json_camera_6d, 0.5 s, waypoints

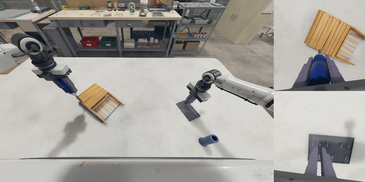R 359 90 657, -5 63 78, 31 75 -58, 9. L -378 -4 522, 0 61 79, 100 1 -1, 37. Base. Head 0 52. Camera 609, 0 -62 -79
{"right": {"position": [0.359, 0.090, 0.657], "rotation": [0.948, -0.214, 0.237, 0.314, 0.749, -0.583], "gripper": 0.009}, "left": {"position": [-0.378, -0.004, 0.522], "rotation": [0.011, -0.791, 0.611, 1.000, 0.007, -0.008], "gripper": 0.037}, "base": [0.000, 0.000, 0.000], "head": [0.002, 0.907]}

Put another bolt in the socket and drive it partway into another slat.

{"right": {"position": [0.359, 0.089, 0.657], "rotation": [0.944, -0.221, 0.247, 0.326, 0.749, -0.577], "gripper": 0.010}, "left": {"position": [-0.373, -0.002, 0.520], "rotation": [0.018, -0.790, 0.612, 1.000, 0.012, -0.015], "gripper": 0.000}, "base": [0.000, 0.000, -0.001], "head": [0.003, 0.909]}
